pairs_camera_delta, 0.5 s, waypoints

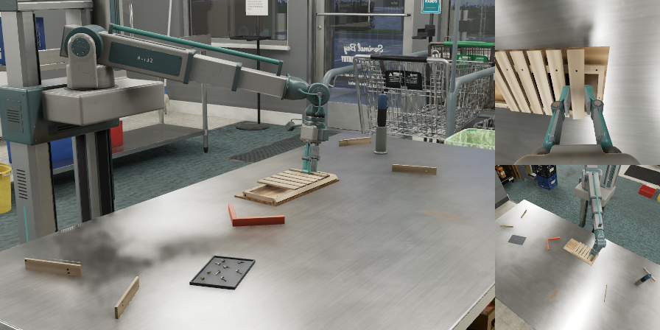R 192 10 2128, -9 99 12, 63 -4 77, 23. Base. Camera 578, -1 -97 -25

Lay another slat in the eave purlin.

position x=+0 y=+1 z=+0 grip=+15 | base forward=+0 left=+0 turn_left=+0.0
